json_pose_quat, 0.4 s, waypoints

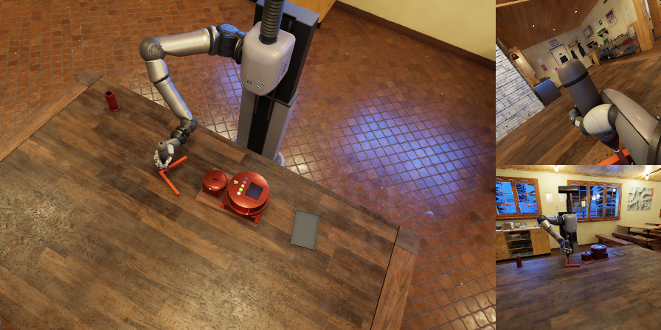R 548 -128 152, 79 59 -19, 60 -80 0, 0, tips 13 41 101, 18 46 104, 3 48 104, -11 44 101. Base. Camera 973 336 1168, -50 -17 -85, -48 87 10
{"arm": {"position": [0.548, -0.128, 0.152], "rotation": [0.202, -0.732, -0.243, -0.604], "gripper": 0.000, "thumb": [0.013, 0.041, 0.101], "index": [0.018, 0.046, 0.104], "middle": [0.003, 0.048, 0.104], "ring": [-0.011, 0.044, 0.101]}, "base": [0.000, 0.000, 0.000]}

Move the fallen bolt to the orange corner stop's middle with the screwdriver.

{"arm": {"position": [0.549, -0.129, 0.148], "rotation": [0.201, -0.733, -0.243, -0.602], "thumb": [0.020, 0.045, 0.099], "index": [0.017, 0.039, 0.101], "middle": [0.003, 0.047, 0.104], "ring": [-0.011, 0.045, 0.101]}}
